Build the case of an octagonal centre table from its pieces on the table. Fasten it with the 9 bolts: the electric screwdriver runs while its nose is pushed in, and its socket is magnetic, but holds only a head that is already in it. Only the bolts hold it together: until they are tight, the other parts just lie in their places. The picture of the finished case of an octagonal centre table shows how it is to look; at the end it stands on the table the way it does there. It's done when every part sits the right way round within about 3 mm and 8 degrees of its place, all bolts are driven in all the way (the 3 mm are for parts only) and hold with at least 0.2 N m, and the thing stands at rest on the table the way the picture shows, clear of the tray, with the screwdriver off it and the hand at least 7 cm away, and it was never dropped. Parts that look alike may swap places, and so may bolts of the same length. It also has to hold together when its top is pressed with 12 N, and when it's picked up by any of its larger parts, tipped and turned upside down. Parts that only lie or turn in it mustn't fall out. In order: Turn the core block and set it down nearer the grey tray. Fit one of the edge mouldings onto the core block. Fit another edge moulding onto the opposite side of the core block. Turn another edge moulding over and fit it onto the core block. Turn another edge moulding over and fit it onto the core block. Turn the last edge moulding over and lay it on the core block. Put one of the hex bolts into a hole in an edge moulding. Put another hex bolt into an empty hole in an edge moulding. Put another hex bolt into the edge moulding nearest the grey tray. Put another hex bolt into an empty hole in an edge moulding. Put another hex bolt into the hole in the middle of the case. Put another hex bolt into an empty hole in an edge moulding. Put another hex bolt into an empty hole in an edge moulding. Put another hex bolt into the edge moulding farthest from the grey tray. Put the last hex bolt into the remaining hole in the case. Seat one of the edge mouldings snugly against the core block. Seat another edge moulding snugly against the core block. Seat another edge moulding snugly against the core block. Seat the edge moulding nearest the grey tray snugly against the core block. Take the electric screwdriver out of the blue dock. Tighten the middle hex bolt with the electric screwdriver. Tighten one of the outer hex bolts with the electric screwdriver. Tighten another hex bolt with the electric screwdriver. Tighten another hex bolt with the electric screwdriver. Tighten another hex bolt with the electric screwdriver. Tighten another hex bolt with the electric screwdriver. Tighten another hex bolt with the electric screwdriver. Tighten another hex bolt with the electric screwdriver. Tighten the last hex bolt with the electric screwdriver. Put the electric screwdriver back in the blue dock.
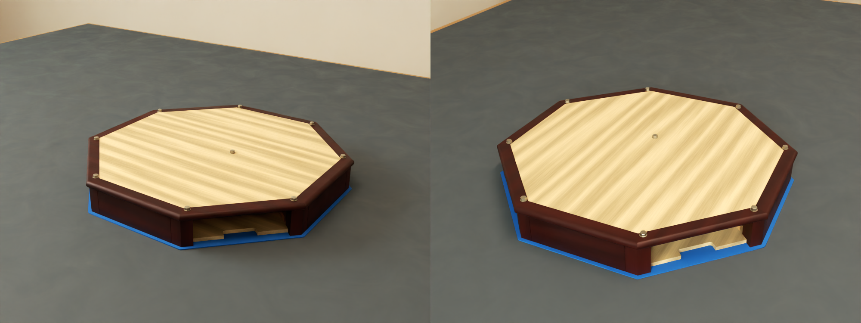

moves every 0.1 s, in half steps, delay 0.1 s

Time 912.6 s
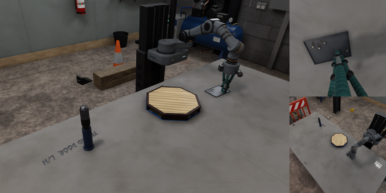C531 R638676563499600501542500591008e614585613

hold
R502496496
R502496496
R504494496
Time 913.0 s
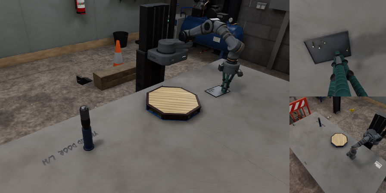C531 R638675563499600501542500591008e614585613

hold
R504496496
R504496496
R504498494
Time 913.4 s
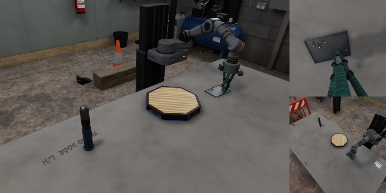C531 R639674562499600500542500591008e614584613

hold
R500498498
hold
R502498498
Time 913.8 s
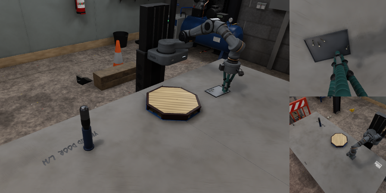C531 R639674562499600500542500591007e614584613

R502500498
hold
R500502500
R500502500500500500503
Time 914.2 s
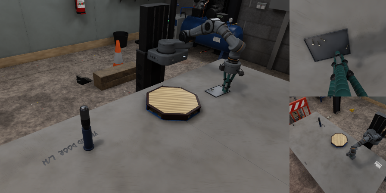C531 R639674561499600500542500591007e614584612

R500502500500500500503
R500500500500500500497
hold
hold
